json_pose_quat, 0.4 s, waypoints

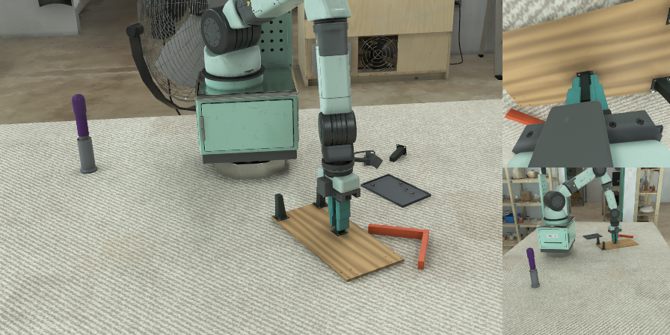R 398 191 33, 3 2 -100, -90 -44 -4, 16. Camera 1819 -7 840, -91 0 -42, 3 100 -4
{"arm": {"position": [0.398, 0.191, 0.033], "rotation": [0.019, -0.849, 0.528, -0.007], "gripper": 0.016}}

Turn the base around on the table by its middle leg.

{"arm": {"position": [0.396, 0.197, 0.034], "rotation": [0.018, -0.849, 0.527, -0.008], "gripper": 0.000}}
